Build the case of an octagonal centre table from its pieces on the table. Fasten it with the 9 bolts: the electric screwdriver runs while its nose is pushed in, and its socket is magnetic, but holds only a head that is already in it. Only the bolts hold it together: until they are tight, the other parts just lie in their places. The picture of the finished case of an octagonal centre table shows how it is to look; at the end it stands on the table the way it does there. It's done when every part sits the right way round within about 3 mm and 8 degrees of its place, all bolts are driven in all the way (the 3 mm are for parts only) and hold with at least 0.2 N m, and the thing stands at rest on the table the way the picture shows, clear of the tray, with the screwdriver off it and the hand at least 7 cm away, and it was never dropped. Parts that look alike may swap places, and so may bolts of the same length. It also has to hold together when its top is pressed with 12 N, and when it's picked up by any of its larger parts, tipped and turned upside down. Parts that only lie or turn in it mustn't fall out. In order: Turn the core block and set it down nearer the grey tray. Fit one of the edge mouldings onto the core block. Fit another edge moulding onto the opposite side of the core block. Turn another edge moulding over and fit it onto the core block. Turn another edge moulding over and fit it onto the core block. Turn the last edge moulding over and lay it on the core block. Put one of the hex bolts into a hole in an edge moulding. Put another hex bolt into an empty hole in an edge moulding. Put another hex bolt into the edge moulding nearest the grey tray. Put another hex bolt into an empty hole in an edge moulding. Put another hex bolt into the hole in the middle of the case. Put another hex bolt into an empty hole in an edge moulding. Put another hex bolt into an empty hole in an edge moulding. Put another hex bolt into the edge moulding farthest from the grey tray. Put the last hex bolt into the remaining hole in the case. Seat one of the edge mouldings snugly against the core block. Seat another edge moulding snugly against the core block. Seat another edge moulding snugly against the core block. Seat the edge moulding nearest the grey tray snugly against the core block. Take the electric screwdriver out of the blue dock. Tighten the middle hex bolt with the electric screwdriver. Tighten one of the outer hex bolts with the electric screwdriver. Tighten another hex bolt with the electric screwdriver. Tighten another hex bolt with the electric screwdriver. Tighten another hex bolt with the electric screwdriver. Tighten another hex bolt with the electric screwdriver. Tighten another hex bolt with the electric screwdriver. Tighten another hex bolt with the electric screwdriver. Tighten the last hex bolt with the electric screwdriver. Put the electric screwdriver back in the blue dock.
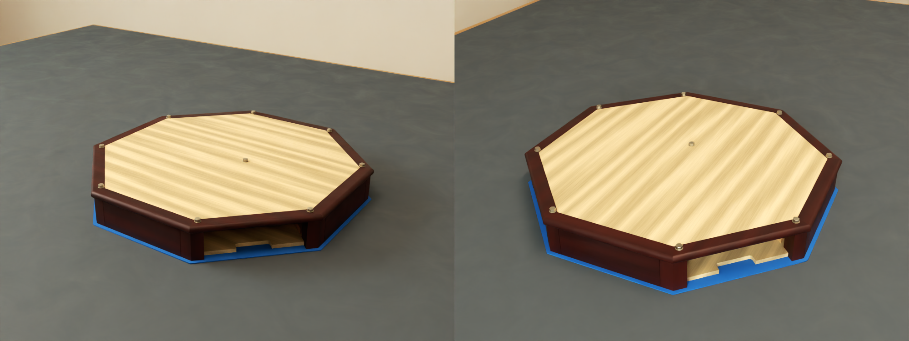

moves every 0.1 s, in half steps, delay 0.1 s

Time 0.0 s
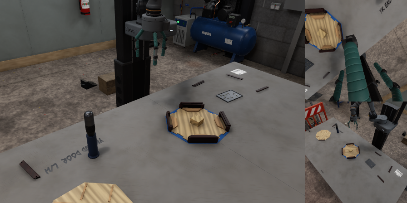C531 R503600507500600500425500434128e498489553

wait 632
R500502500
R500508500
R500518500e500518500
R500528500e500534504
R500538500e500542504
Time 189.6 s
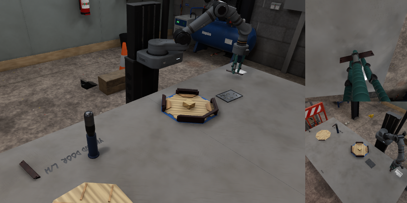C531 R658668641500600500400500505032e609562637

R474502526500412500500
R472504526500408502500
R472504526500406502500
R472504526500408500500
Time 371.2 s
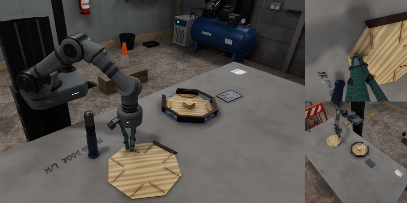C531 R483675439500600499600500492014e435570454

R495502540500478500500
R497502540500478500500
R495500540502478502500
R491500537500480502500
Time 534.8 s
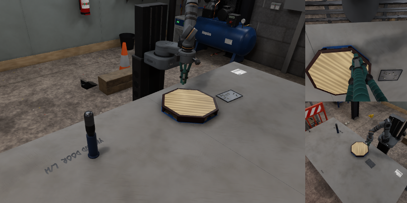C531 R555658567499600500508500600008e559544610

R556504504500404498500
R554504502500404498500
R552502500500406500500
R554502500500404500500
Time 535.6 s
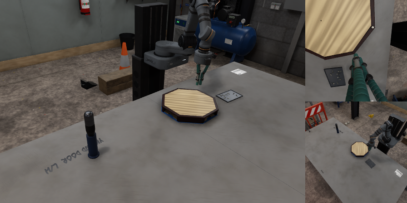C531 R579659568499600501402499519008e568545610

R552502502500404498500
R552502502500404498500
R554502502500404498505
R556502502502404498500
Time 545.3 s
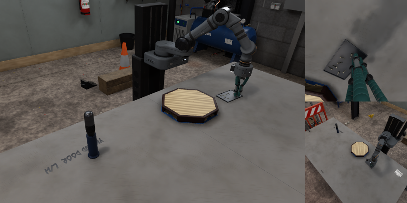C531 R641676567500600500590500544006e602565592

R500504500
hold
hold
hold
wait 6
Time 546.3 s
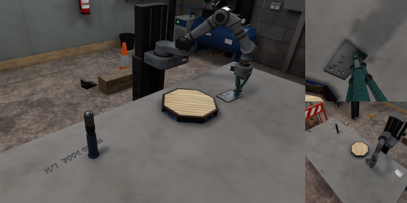C531 R641676567500600500590500544005e602565591

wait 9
R500496500500504502500
R500486500500514502500
R502486500500544500500
R500494500500574500500
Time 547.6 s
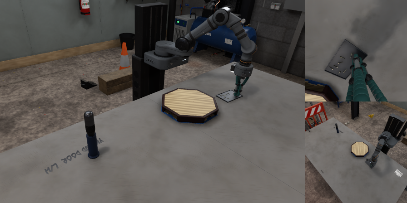C531 R641675567499600500592501539005e602564592

R502500500500590500500
R502500500500594500500
R500500500500594500500
R500500500500596500500
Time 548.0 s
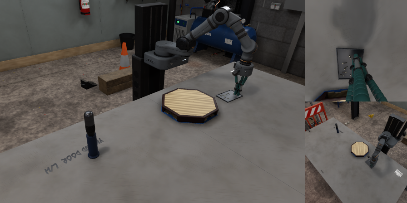C531 R641674567499600500597501477005e602564593

R500500500500596500500
R500500500500596500500
R500500498500596500500e509504513
R502500500500596500500
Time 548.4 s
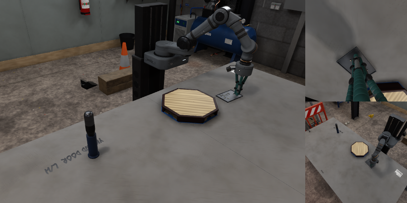C531 R641674567500600500557500418005e603564594

R502500502498596502500
R500500500498596502500
R500500498500596500500
R500500500500596498500
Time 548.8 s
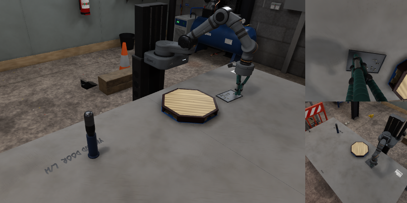C531 R641674567499600500488500401005e605565597

R500500500500594500500
R500500500500594500500
R502500500500596500500
R502500500498596500500
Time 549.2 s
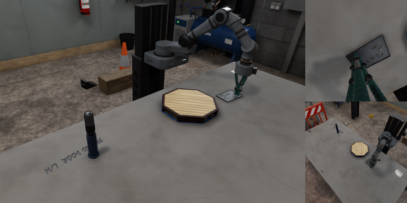C531 R641674567500600500425500434005e605566598

R500500500498596500500
R500500500500596500500
R500500498500596500500
R502500498500596500500
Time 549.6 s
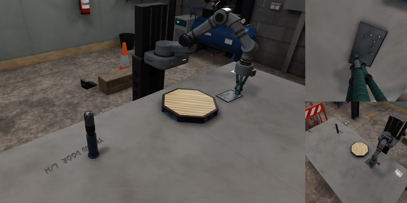C531 R641674567500600500400500501005e606567600

R500500502500596500500
R500498500498596500500
R502498498498596500500
R502500500500596500500
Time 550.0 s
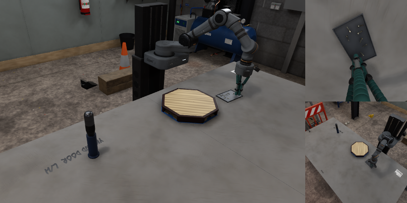C531 R641674566500600500426500568005e606568601

R500502500500596500500
R500500500500596500500
R500500500500594500500
R500500500500590500500
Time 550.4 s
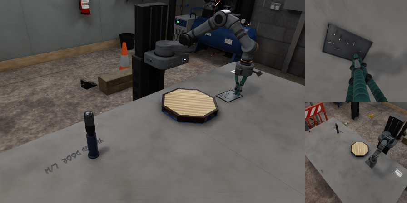C531 R641674566500600500490500600005e606569602

R500504500500566500500
R500508500500538500500e502514506
R502510500500518500500
R502508498
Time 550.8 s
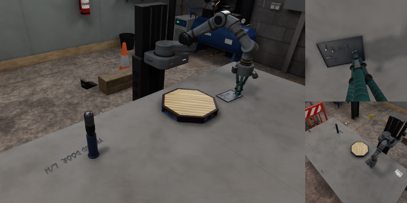C531 R641675566500600500539500592005e606571603

R500508498
R500506498500500500514
hold
hold
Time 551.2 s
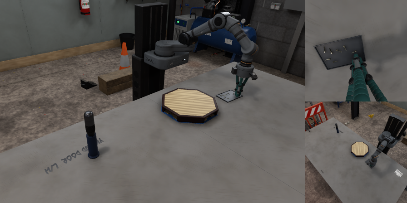C531 R642676566500600500542500591008e607573603

R502506498500500500492
R502506498
hold
R502504496
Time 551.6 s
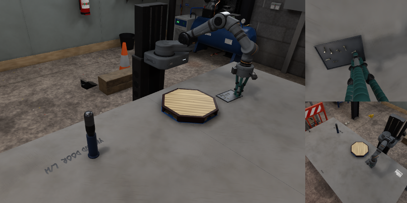C531 R642676566500600500542500591010e607573603

R502502496
R504502496
R504502496
hold
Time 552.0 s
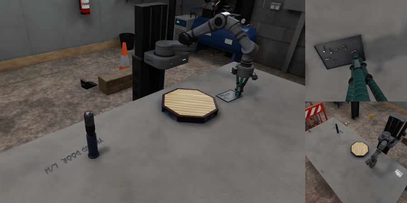C531 R642676566500600500542500591007e607573603

R502502496
R504502496
hold
hold
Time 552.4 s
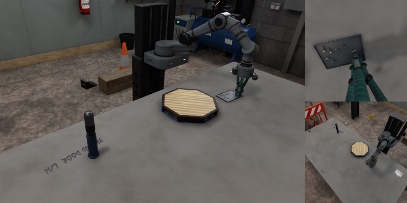C531 R642676565500600501542500591008e607573602

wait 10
R502500496
hold
R502498498
R502496498
R502494496
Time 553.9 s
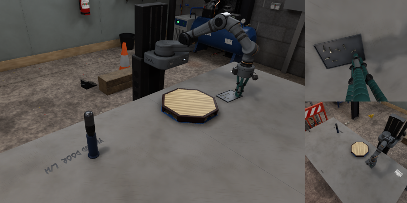C531 R642676565500600501542500591008e607573602

hold
R502496496
R504496496
R504496496
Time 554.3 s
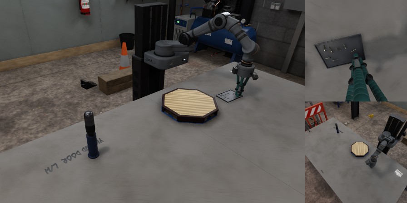C531 R642675565499600501542500591008e607573602

hold
R504496496
R504496494
hold
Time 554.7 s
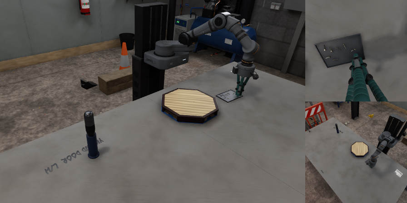C531 R643674565500600500542500591007e607573602

hold
R502500498
hold
hold
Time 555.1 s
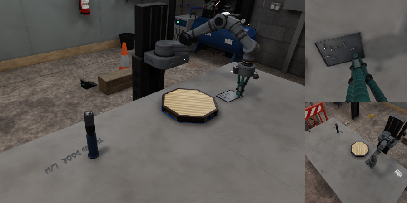C531 R643674564500600500542500591007e607573602

hold
R500502500500500500503
R500502500500500500503
R500500500500500500503
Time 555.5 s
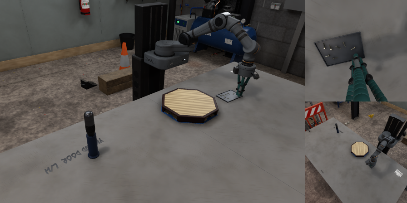C531 R643674564500600500542500591008e607573602

R500500500500500500496
hold
hold
hold
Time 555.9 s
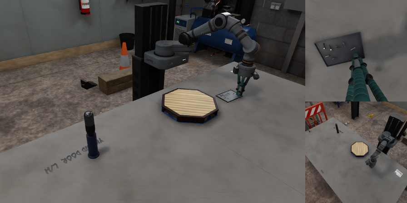C531 R643674564500600500542500591007e607573602

hold
hold
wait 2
R500498500
R502496500
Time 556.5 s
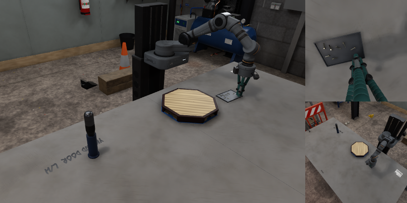C531 R643674564500600500542500591006e607573602

R500494500
R500490500
R500488500
R500490500
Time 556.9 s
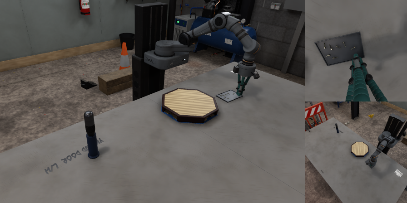C531 R643673564500600500542500591006e607572602

R500494500
hold
hold
hold
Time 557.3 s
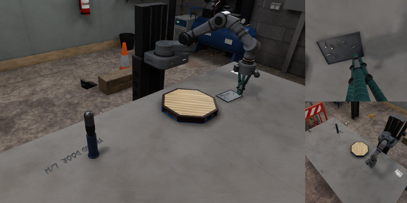C531 R643671564500600500542500591006e607571602

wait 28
R498486500
R494464498
R486452499
R478452498
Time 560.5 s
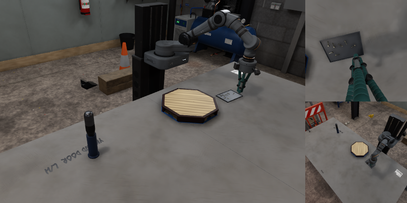C531 R642666564500600500542500591006e605570603

R460458495
R439468492
R419482490
R407494487
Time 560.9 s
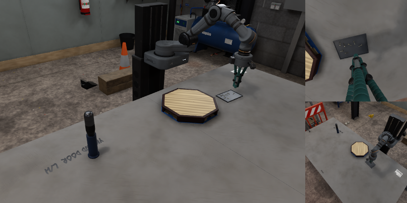C531 R632658563500600500542500591006e599562605

R399500487
R397502487
R397500487
R399498485
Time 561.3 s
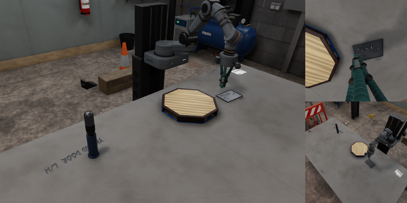C531 R610658560501600500542500591006e587556606

R399498485
R399500487
R397500489
R397500487
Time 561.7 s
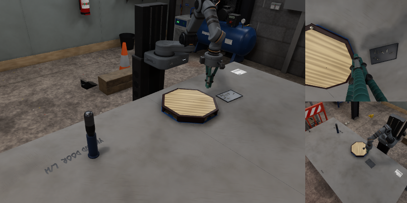C531 R587658557501600500542500591006e576552605

R397500485
R395500488
R395500490
R397500489
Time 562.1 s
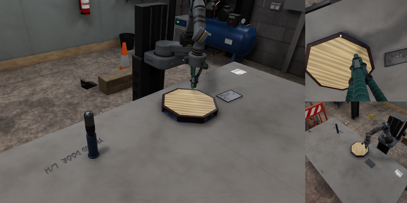C531 R564658555501600500542499591006e566550603

R397500489
R397500487
R397500487
R397500487
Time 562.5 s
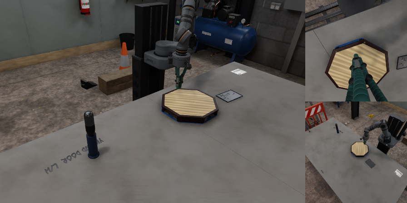C531 R542658552501600501542499591006e556550599

R411504488
R433512493
R462522495e479516487
R482528497
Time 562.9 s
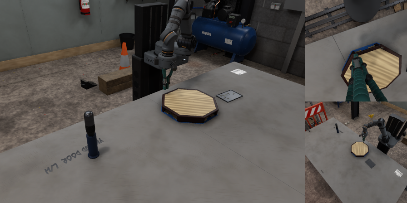C531 R525659550501600501542499591006e546551593

R496522498
R500510500
hold
hold
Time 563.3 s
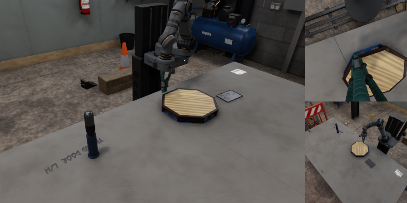C531 R523663550500600501542499591006e544554591

hold
hold
hold
hold
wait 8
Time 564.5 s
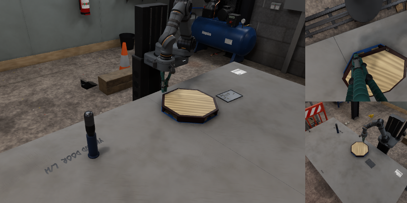C531 R523663550500600501542499591006e544554592

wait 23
R502502498
R504504494
R504504494
R502504496
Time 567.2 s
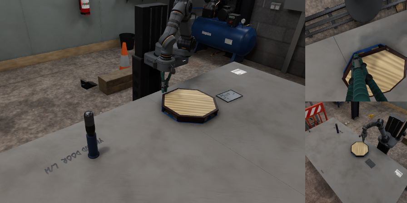C531 R524664549500600501542499591006e544554591

R500504498
R500504498
R500504498
R500504500
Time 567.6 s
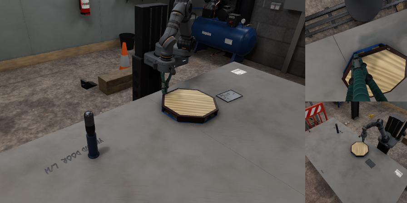C531 R524665549500600501542499591006e544555590

R500504500
hold
R500502500
hold
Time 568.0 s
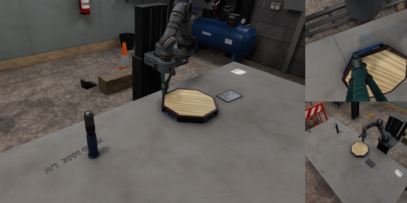C531 R524665549500600501542499591006e544555590

R500502500
hold
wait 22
R500500500500500500503
hold
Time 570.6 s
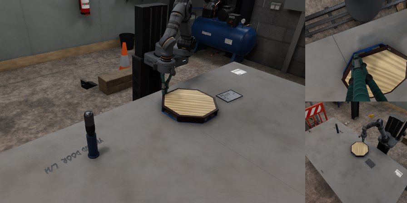C531 R524666549500600501542499591006e544555590

hold
hold
hold
hold
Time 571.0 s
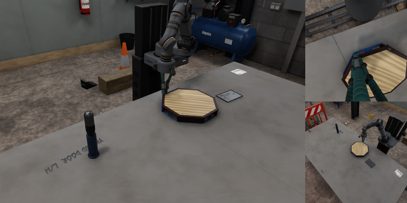C531 R524666549500600501542499591009e544555590

hold
hold
hold
R502500498
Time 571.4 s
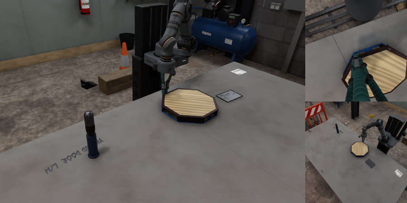C531 R524666549500600501542499591009e544555590

R502498498
R502498498
R502498498
R502498498
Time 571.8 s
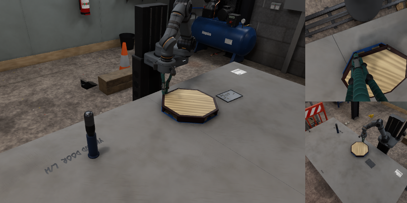C531 R524665548500600501542499591009e544555590

R504496498
R504496498
R502496498
R502496498
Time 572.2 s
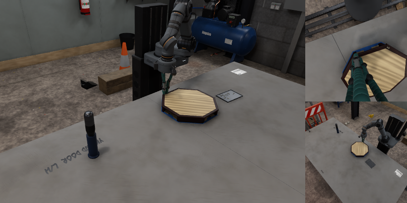C531 R525665548500600501542499591009e545555590

R502498498
hold
hold
hold
